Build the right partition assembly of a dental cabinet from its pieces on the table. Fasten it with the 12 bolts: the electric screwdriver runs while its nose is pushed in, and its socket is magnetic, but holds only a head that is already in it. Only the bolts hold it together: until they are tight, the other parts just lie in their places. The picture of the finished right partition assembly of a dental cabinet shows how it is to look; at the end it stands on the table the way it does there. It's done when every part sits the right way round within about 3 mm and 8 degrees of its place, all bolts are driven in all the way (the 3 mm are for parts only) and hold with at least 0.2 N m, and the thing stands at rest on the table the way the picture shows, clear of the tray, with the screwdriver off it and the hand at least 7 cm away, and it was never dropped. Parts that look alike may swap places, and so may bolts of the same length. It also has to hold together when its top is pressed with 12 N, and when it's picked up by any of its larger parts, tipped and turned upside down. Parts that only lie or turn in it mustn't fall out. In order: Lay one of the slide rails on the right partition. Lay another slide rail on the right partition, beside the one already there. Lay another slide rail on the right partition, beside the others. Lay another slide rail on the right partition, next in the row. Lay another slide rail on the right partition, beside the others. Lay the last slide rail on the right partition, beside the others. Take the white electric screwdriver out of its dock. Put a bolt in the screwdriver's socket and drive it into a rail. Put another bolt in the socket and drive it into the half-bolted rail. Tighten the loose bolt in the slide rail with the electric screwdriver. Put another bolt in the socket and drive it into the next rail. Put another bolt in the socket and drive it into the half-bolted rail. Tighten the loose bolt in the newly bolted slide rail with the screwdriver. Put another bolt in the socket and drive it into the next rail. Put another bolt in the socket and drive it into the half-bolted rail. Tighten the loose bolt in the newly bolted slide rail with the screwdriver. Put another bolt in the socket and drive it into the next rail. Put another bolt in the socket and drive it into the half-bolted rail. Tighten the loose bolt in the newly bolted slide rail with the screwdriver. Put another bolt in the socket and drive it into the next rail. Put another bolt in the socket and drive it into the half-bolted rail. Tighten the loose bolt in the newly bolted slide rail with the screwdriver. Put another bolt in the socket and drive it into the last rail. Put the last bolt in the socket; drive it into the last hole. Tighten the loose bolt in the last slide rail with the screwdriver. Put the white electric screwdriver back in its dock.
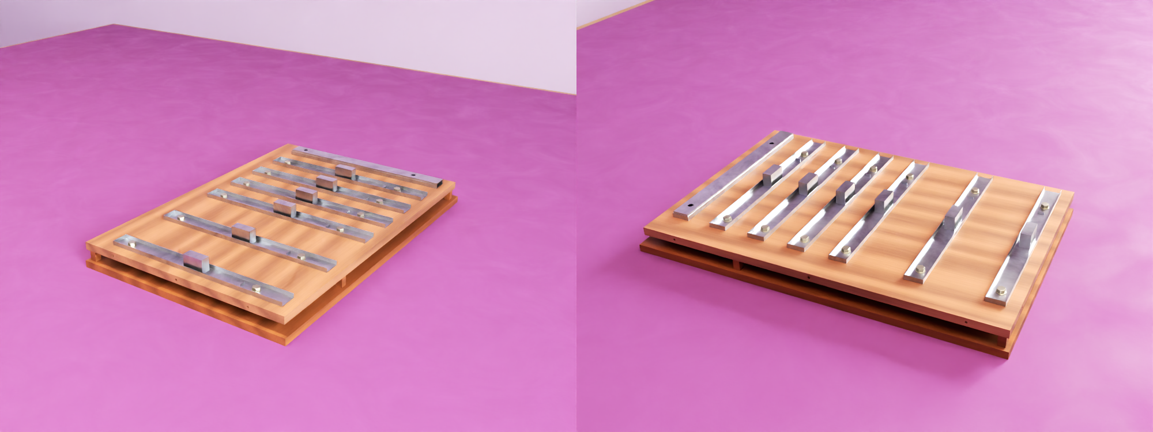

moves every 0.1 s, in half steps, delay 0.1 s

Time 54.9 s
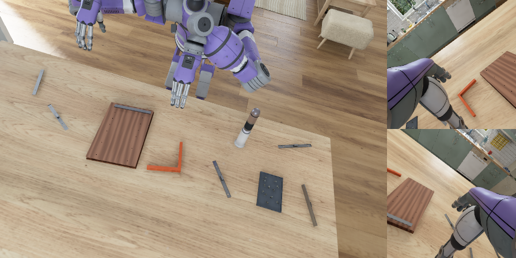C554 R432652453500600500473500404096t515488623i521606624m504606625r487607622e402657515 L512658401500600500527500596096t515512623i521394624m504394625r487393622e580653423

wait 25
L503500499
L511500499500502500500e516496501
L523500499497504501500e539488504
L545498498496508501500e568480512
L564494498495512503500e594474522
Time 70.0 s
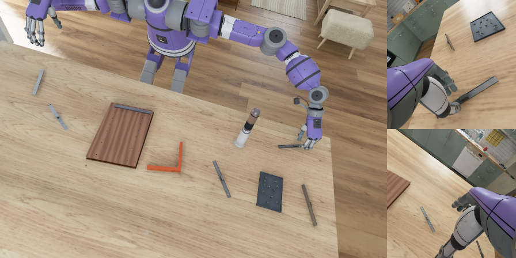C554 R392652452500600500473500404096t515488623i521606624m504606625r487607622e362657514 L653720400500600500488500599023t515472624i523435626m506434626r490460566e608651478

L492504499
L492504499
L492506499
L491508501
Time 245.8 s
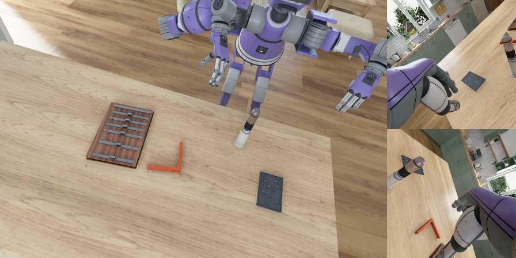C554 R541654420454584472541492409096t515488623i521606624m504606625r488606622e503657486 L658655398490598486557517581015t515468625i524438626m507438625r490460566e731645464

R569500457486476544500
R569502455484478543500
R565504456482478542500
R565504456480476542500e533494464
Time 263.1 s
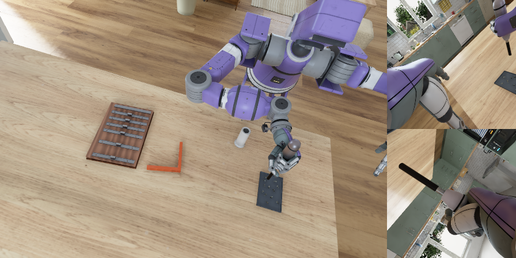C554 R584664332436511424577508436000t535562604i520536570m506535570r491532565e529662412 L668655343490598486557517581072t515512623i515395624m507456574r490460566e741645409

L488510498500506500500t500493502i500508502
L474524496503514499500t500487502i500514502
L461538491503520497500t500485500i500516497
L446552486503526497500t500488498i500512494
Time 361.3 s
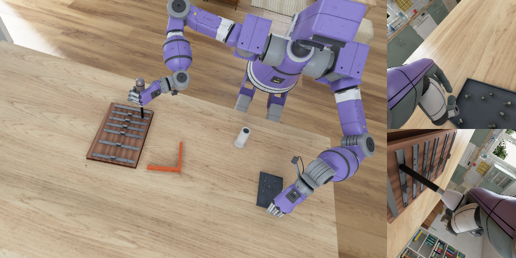C554 R462691424405515528473509404000t535562603i519536570m505535569r491532564e507643498 L607723326496600497577505564001t518465606i518441608m506456574r490460566e691689379

R500506500
R500506500
hold
hold
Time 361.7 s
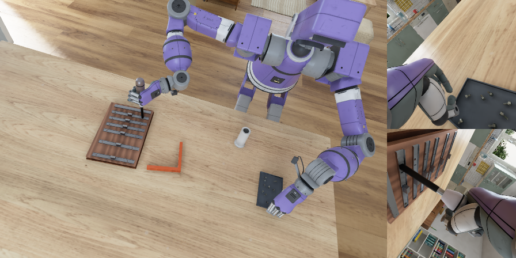C554 R461691424405515528473509404000t535562603i519536570m506535569r491532564e507643498 L607723326496600497577505564001t518465606i518441608m506456574r490460566e691689379

hold
Rm500508489
hold
hold
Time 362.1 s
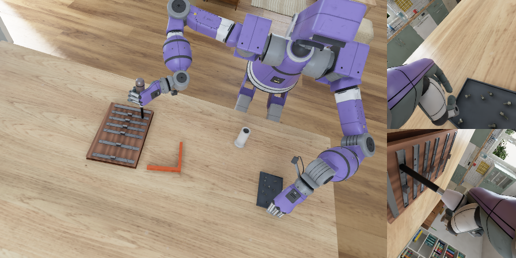C554 R461691424405515528473509404000t535562603i519536570m506535569r491532564e507643498 L607723326496600497577505564001t518465606i518441608m506456574r490460566e691689379

Ri502510487
Rt500503498
hold
hold
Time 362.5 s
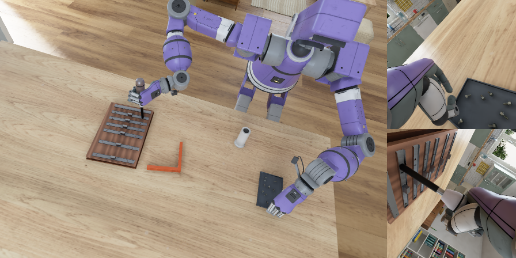C554 R461691424405515528473509404000t535563603i520536570m505535569r491532565e507643498 L607723326496600497577505564001t518465606i518441608m506456574r490460566e691689379

R499504497502496501500
R499502496502492501500
R499502496502492501500
R499502496502494501500
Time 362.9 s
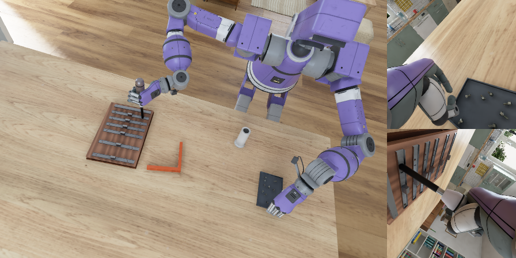C554 R461691423404515525476509403000t536563603i520536570m505535569r491532565e507642499 L607723326496600497577505564001t518465606i518441608m506456574r490460566e691689379

hold
R500502500
R503498499
R503494499
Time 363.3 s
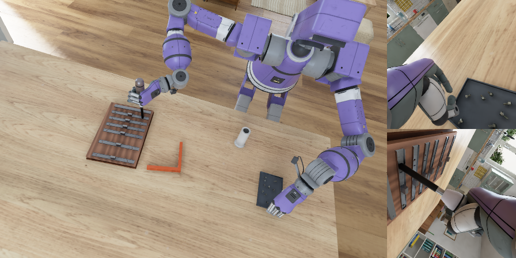C554 R461691423404515524478510403000t536563603i520536570m505535569r491532565e508642499 L607723326496600497577505564001t518465606i518441608m506456574r490460566e691689379

R501488496
R501482498m500508488
R501484498
R500494500
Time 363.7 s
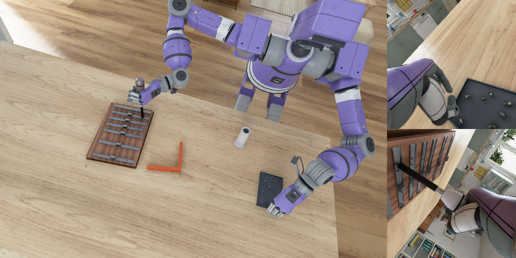C554 R461688423404514524478510403000t536563603i520536570m506535569r491532565e508641500 L607723326496600497577505564001t518465606i518441608m506456574r490460566e691689379

hold
hold
hold
hold
hold
hold
hold
hold
hold
hold
hold
hold
Ri501510486
hold
hold
hold
hold
hold
Ri502510487
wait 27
Rm500508489
hold
hold
hold
Ri501510487 L499502504499502502500
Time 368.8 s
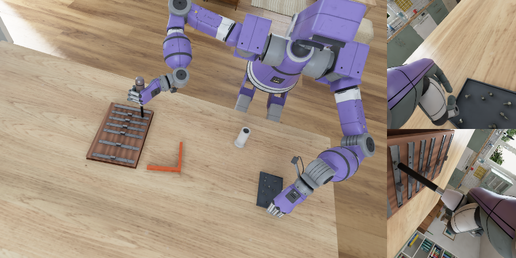C554 R461688422404514524478510403000t536563603i520536570m505535569r491532564e508641500 L607723326496600497577505564001t518465606i518441608m506456574r490460566e691689379

L497504508
L497506509497504501500
L497506509497504503500
L497506508499504504500
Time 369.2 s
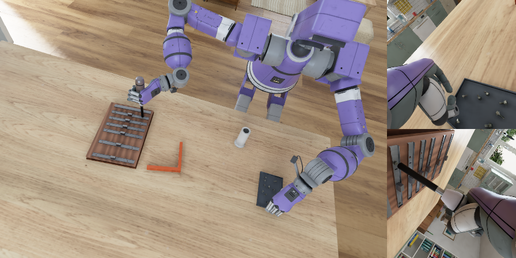C554 R461688422404514524478510403000t536563603i520536570m505535569r491532564e508641500 L606724327495600495578507562001t518465606i518441608m506456574r490460566e692691381

L497506508499504504500
L497506509
L497506509497504501500
L497506509497504503500
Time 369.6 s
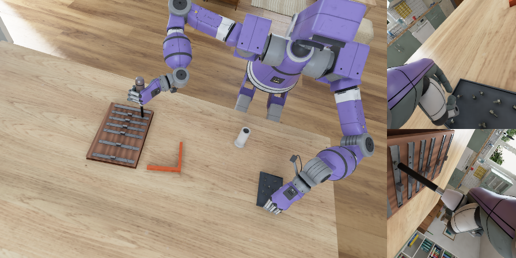C554 R461688422404514524478510403000t536563603i520536570m505535569r491532564e508641500 L605725329493600494580509560001t518465606i518441608m506456574r490460566e693692382

L497506508497504503500
L496506507
L495508509499504502500
Ri502510487 L494506511499504504500
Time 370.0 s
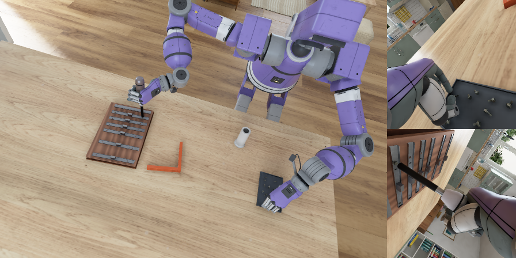C554 R461688422404514524478510403000t536563603i520536570m505535569r491532564e508641500 L604726331491599493581512557001t518465606i518441608m506456574r490460566e693693383

L497506509499504504500
hold
L499504502
L500504500
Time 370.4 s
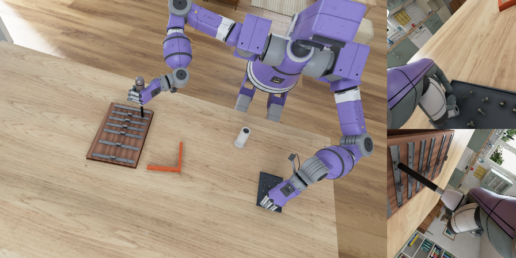C554 R461688422404514524478510403000t536563603i520536570m505535569r491532564e508641500 L604727332489599493582513556001t518465606i518441608m506456574r490460566e694694383

L500504500
L500504500
L500506500
L502506501
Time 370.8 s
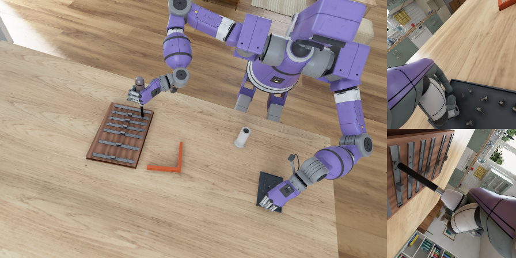C554 R461688422404514524478510403000t536563603i520536570m505535569r491532564e508641500 L604728332489599493582513556001t518465606i518441608m506456574r490460566e694694384

L500500500
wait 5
Lt499501501
L502500501
hold
L503502499
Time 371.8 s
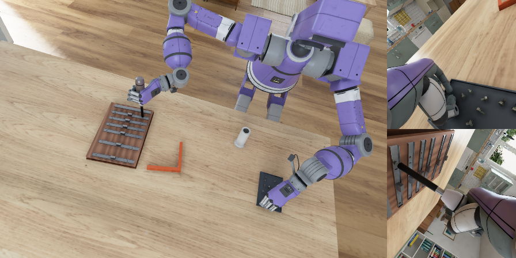C554 R461688422404514524478510403000t536563603i520536570m505535569r491532564e508641500 L604728332489599493582513556001t517465606i518441608m506456574r490460566e694694384

Lt500498500i500503500
Ri501510488 Lt500496500i500505500
L500502500
Li501505499
Lt500498500i500504499
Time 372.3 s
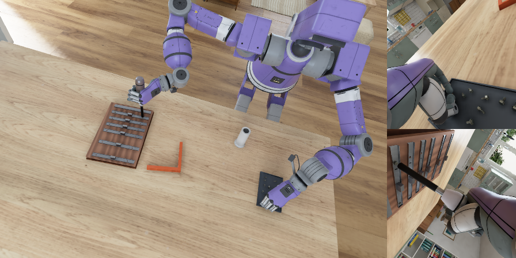C554 R461688422404514524478510403000t536563603i520536570m505535569r491532565e508641500 L604728332489599493582513556000t517461606i519445608m506456574r490460566e694694384

Lt500498501
Lt500502500i500501500
L500496500t501499499i501502499
L500490500t501497498i501505497m500500497r500500497
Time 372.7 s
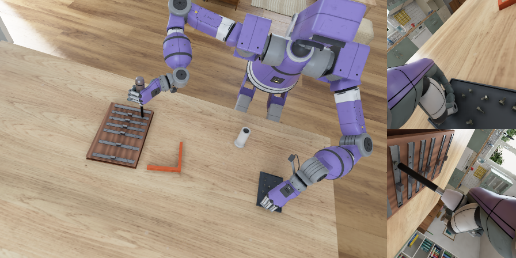C554 R461688422404514524478510403000t536563603i520536570m505535569r491532565e508641500 L604728332489599493582513556000t517461606i519447608m506456574r490460566e694694384

L500484500t501496498
Ri502510487 L500484500m500500497
Lm500500497r500500497
Lm500500497
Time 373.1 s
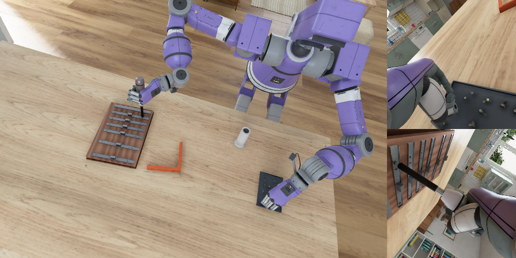C554 R461688422404514524478510403000t536563603i520536570m505535569r491532565e508641500 L604725332489599493582513556000t518461606i519448608m506456570r490460563e694693383

Lm500500497r500500497
Lm500500497r500499497
Lm500500497
Lm500500497r500499497
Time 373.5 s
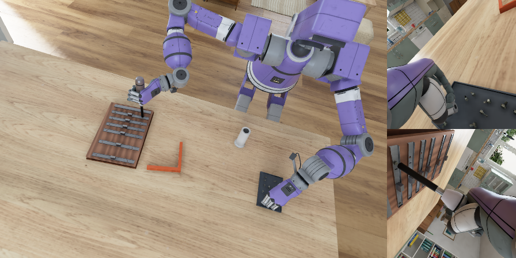C554 R461688422404514524478510403000t536563603i520536570m505535569r491532565e508641500 L604725332489599493582513556000t518461606i519448608m507456566r490459558e694693383

Lm500500497r500499498
Lr500499498
Lm500499498r500499499
Lr500499499
Lr500499499
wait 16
R503498499499498497500 L500498500
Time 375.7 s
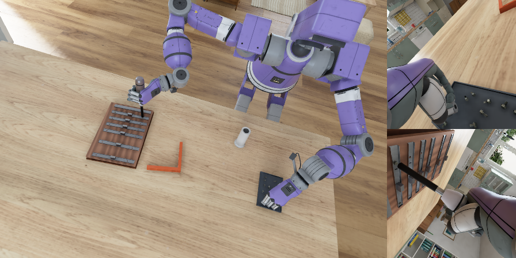C554 R461688422404514524478510403000t536563603i520536570m505535569r491532565e508641500 L604725332489599493582513556000t518461606i519448608m507455563r490457555e694693383

R506496494497496495500 L500494500
R516492482497492489500i501510487 L499490502501504498500
R530488468496486482500 L501486503502510494500
R545490454494480475500 L502484507503520491500
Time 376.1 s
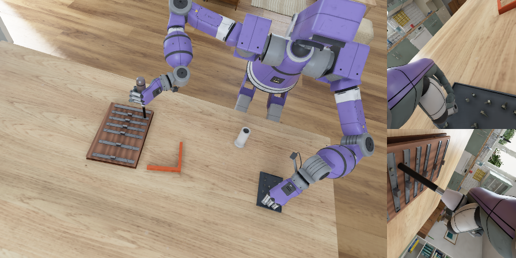C554 R465687418404521517484509402000t536563603i520536570m505535569r491532565e508640501 L604723332491599494584511553000t518461606i519448608m507455563r490457555e694692382

R557496441494476468500 L500484513503532491500
R565504431495472465500 L496478520501544492500
R564514428495472463500 L488470530496550492500
R564518426497472465500 L479466539491552495500
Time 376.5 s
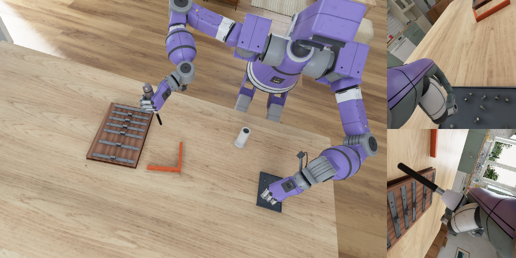C554 R479690402411546496508507401000t536563603i520536570m505535569r491532565e507642499 L602718338496600494598505521000t518461606i519448608m507455563r490457555e692687378

R564520428498474468500 L472470546488552498500
R562524426501474466500 L468476553485554499500
R560524427502476469500i502510487 L467488556483552501500
R559526425502476469500 L465498556482552503500
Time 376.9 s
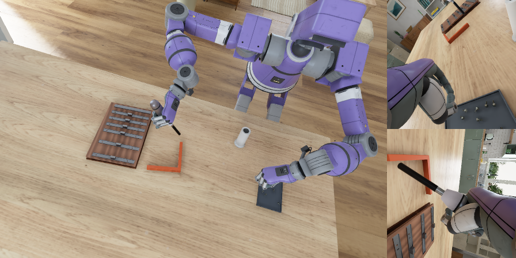C554 R491695388424563483524504403000t536563603i520536570m505535569r491532565e504649490 L596714347493599486599505487000t518461606i519448608m507455563r490457555e688685377

R562526426504476470500 L464502558484554505500
R563524430505478472500 L465504554485552506500t500496498
R566524433504478474500 L465504554485552508500
R566524433506478475500e499536434 L466508552487552508500
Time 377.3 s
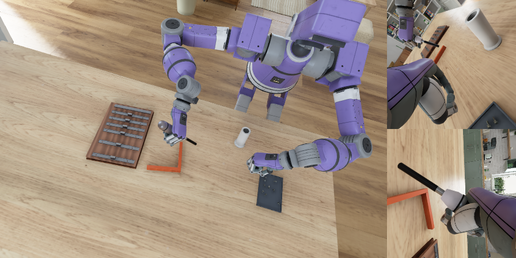C554 R506701372442577475541501409000t536563603i520536570m505535569r491532564e502659477 L588714359482596479586505449000t517461606i519448608m507455563r490457555e683687377

R567526436508478475500 L466520552488552511500
R566524440508480477500 L469530544488546511500e475514506
R569530438508480475500 L467538536491540510500
R571534437510480476500 L468536519493530508500
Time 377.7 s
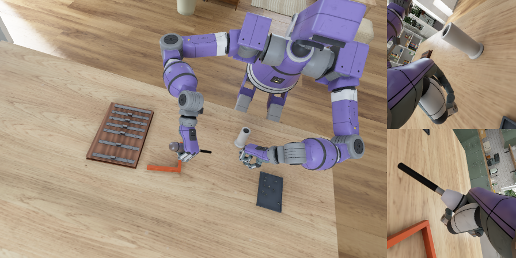C554 R521708358461588472554498416000t536563603i520536570m505535569r491532564e504666461 L580720368467592480562505422000t517461606i519448608m507455563r490457555e677690378

R573534438511480478500 L473530506497518503500
R572530442510482482500 L480518498499508502500
R565532456508486484500 L489508494
R558534471507488485500 L495502496
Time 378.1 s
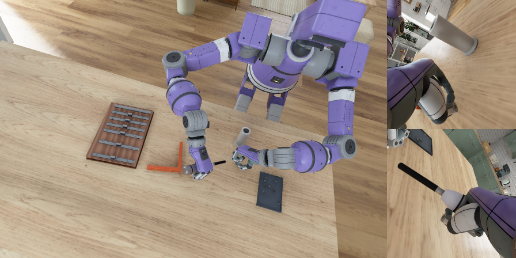C554 R537716346477594475564496424000t536563603i520536570m505535569r491532564e509673445 L576724369464591482555505417000t517461606i519448608m507455563r490457555e672692379

R540524488504492493500
R528516499501496496500
R516508503
R507504504
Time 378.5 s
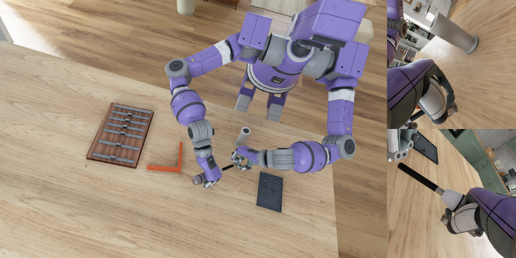C554 R543721344481595477567495426000t536563603i520536570m505535569r491532564e511676442 L575724368464591482555505417000t517461606i519448608m507455563r490457555e672692379

hold
hold
R500498500502500501500
hold
hold
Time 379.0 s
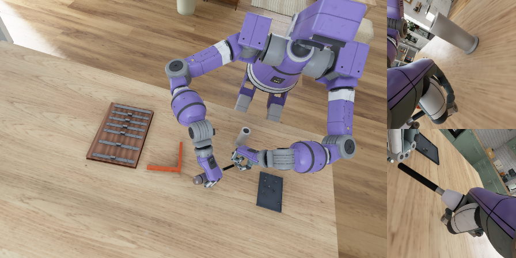C554 R544721345481596477567495426000t536563603i520536570m505535569r491532564e512676442 L575724368464591482556505417000t517461606i519448608m507455563r490457555e672692379

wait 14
Ri501510486
hold
hold
L500500500501502504500t500494497i501505497r500500501
L497496497508508526500t501491495i502508495m500500501
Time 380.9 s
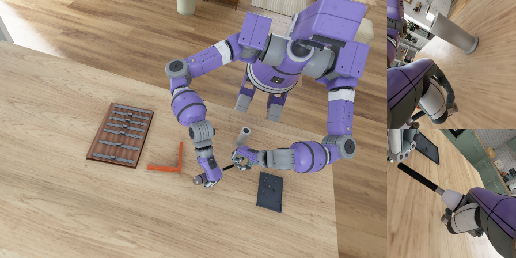C554 R544721345481596477567495426000t536563603i519536570m505535569r491532564e512676442 L575724368462591482555506417000t517461606i519448608m507455563r490457556e672692379

Rm501508489 L496492492518514548500t501489494i502510494
L497496491524516561500
L496500492526514561500m500500499
L496498494518508540500r500500499
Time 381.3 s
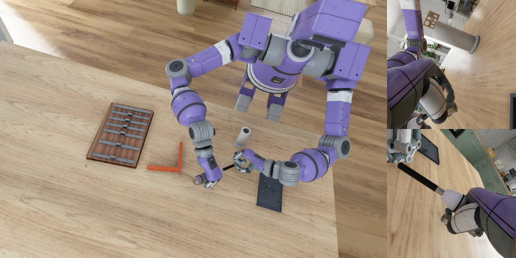C554 R544721345481596477567495426000t536563603i520536570m506535569r491532564e512676442 L573722368429570501537538415000t517460606i519448608m507455564r490457556e673702386

Ri502510487m500508489 L493496496511506518500
hold
L497498497
L499498496501500496500
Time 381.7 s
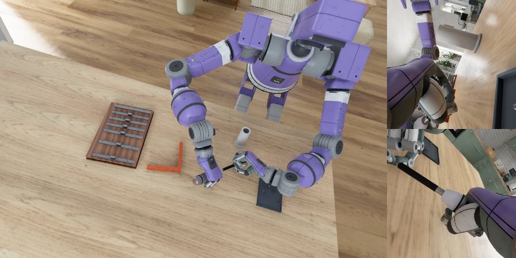C554 R544721345481595477567495426000t536563603i520536570m506535569r491532564e512676442 L572721367424564506532545417000t517460606i519448608m507455562r490457555e670703387

L499498497504504493500
L498500499508508484500
L498500499510512476500
Ri501510487 L496500499511514472500
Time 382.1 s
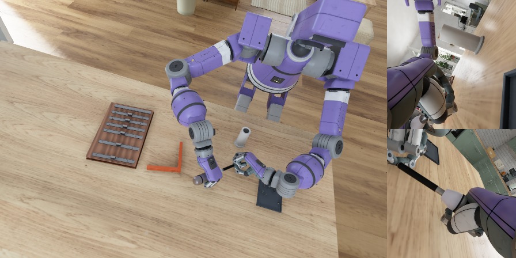C554 R544721345481596477567495426000t536563603i520536570m506535569r491532564e512676442 L572722367431572514532546417000t517460606i519448608m507455562r490457555e666699384

L497498497512514470500
L499496497511512472500
Rm500508489 L498496499508510475500
L498498499503506478500
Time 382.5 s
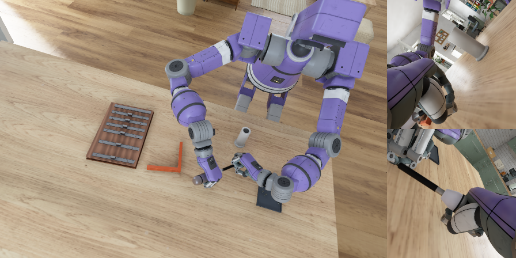C554 R543721344481596477567495426000t536563603i520536570m506535569r491532564e512676442 L572722367448582525533546418000t517460606i520448608m507455562r490457555e657691380

L498498499495502475500
L496498501475488468500e521478482
L495496503454474462500
L496496507438466458500
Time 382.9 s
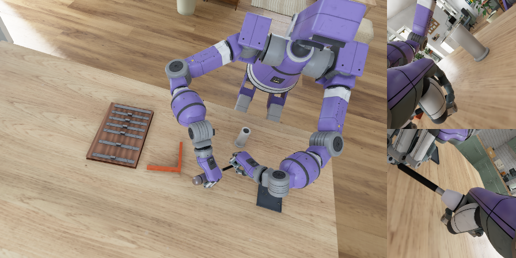C554 R543721344481596477567495426000t536563603i519536570m506535569r491532564e511676442 L572722366468595506549522416000t517460606i520448608m507455562r490457555e659686377

Ri502510487 L496498507435466455500
L494500506431464454500
L494504506431462454500
L497504503450472467500
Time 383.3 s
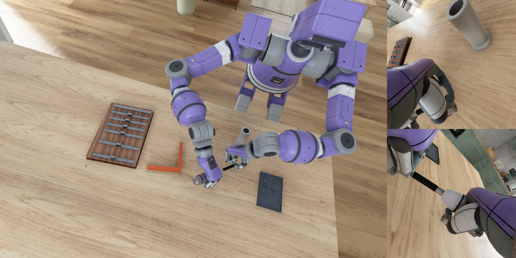C554 R544721345481595477567496426000t536563603i520536570m506535569r491532564e511676442 L573722366506589455566462435000t517460606i520448608m507455562r490457555e656675373

Rm499508489 Lt502489493
L500500500497496497500
hold
L500500500500500500500
